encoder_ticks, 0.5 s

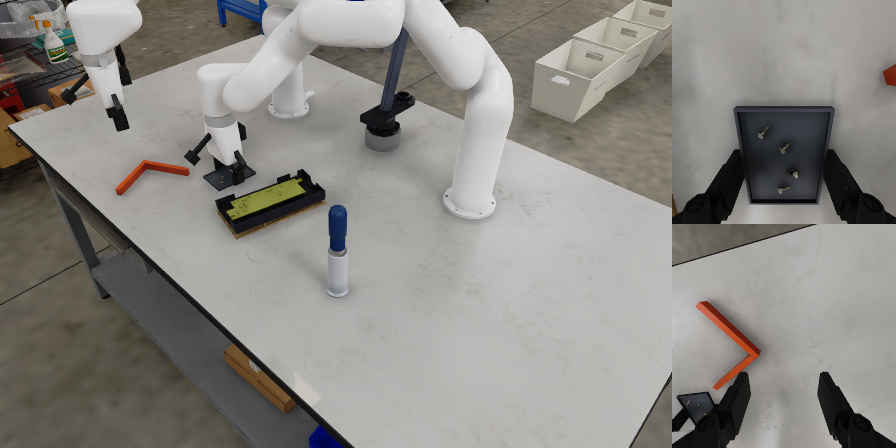R joints 16 13 -29 119 8 50 -5, 545 -431 134, 0 0 -100, -23 -97 0, 69. L joints 59 43 -3 91 3 46 50, 401 -180 17, 0 0 -100, -8 -100 0, 78. Camera 1011 800 818, -54 -52 -66, -70 72 0
2232,2194,1716,3404,2140,2614,1997,69,2716,2537,2014,3087,2079,2570,2620,78

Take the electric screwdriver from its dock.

2232,2194,1716,3404,2140,2614,1997,69,2716,2537,2014,3087,2079,2570,2620,89
